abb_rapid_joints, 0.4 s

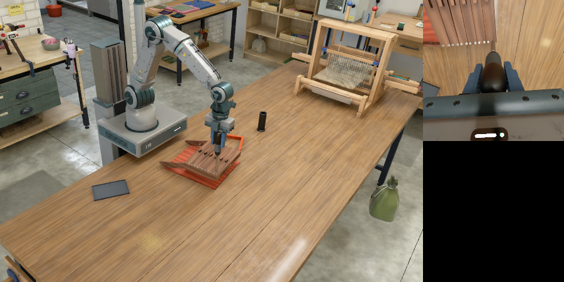R joints 11 20 13 106 -9 54 -91, 531 -13 1002, 1 -5 -100, 99 14 1, 34. Torso joints 506. Base. Camera 1274 -1060 1863, -50 67 -55, 78 62 4
MoveAbsJ [10.8,20.1,13.0,106.4,-9.2,53.8,-91.3], vmax, fine, tool0;
g_MoveTo 34.2;
Set_torso [505.9];
Set_base [0.0,0.0,0.0];

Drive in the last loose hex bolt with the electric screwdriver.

MoveAbsJ [10.9,20.5,12.9,106.8,-9.3,53.0,-91.3], vmax, fine, tool0;
g_MoveTo 24.3;
Set_base [-0.1,0.0,0.0];
